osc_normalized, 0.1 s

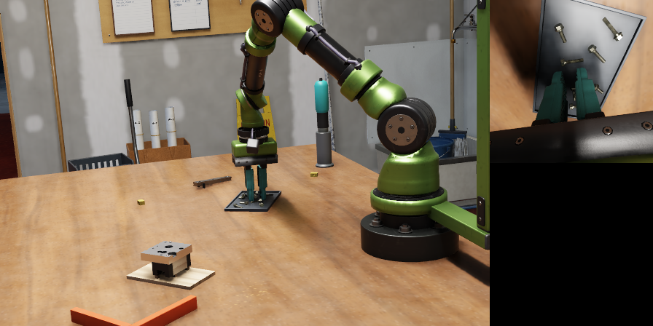R 172 -414 17, 0 -4 -100, 100 -8 1, 16. Camera 561 1185 455, -22 -95 -22, -97 24 -7

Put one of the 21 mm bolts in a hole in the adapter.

[-0.004, 0.002, -0.009, 0.000, 0.000, 0.000, 1.00]
